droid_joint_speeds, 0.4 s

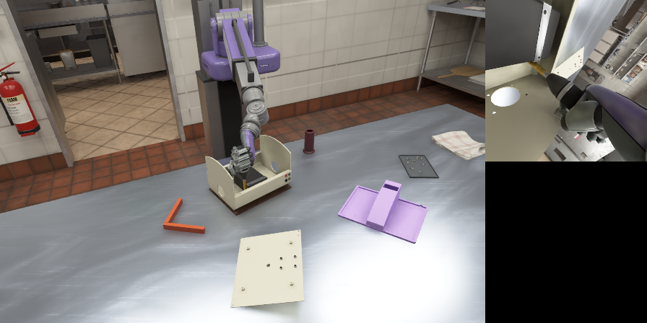R joints 11 73 132 -79 -30 -5, 755 -275 158, 17 -96 -24, 94 23 -27, 0, tips 37 65 102, 19 31 75, 5 29 74, -8 26 68, -20 28 64. Torso joints 692. Base. Camera 1576 -480 711, -81 26 -53, 34 94 -6

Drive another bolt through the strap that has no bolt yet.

[0.00, 0.02, -0.003, 0.03, 0.00, -0.03, 1.00, 0.000, 0.000, 0.000, 0.000, 0.000, 0.000, 0.000, 0.000, 0.000, -0.002, -0.002, 0.000, 0.000, 0.000, 0.000, 0.000, 0.000, 0.000, 0.000]
